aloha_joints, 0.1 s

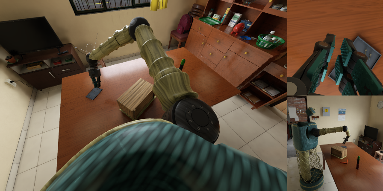R joints 102 35 45 75 -38 -66 -114, 812 -245 135, -29 36 -88, 78 62 0, 13. Torso joints 737. Base. Head -50 54. Camera 98 -57 815, 38 -45 -81, -76 -65 0
[1.774, 0.617, 0.794, 1.314, -0.661, -1.145, -1.985, 0.12, 0.737, 0.000, 0.000, 0.000, -0.865, 0.942]

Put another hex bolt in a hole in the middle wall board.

[1.630, 0.549, 0.865, 1.065, -0.565, -1.323, -2.172, 0.12, 0.737, 0.000, 0.000, 0.000, -0.864, 0.942]
